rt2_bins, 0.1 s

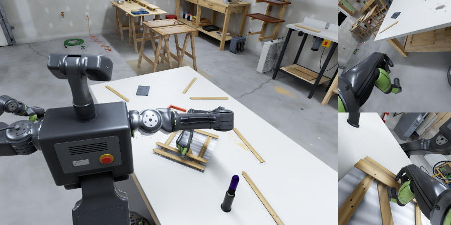R 171 -439 28, -11 7 -99, -77 63 12, 12, tips 17 28 106, 18 66 107, 7 45 63, -10 43 56, -22 42 51. L 401 290 171, 0 0 -100, -82 57 0, 24, tips 16 -20 107, 16 -74 107, 6 -43 74, -10 -40 66, -21 -39 59. Base. Camera -635 -110 942, 78 -22 -59, -24 -97 4

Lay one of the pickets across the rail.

0 128 128 127 128 128 128 255 128 128 128 128 128 128 128 128 128 128 128 128 128 128 128 128 128 128 128 128 128 191 128 128 128 128 128 128 128 128 128 128 128 128 128 128 128 128 128 128
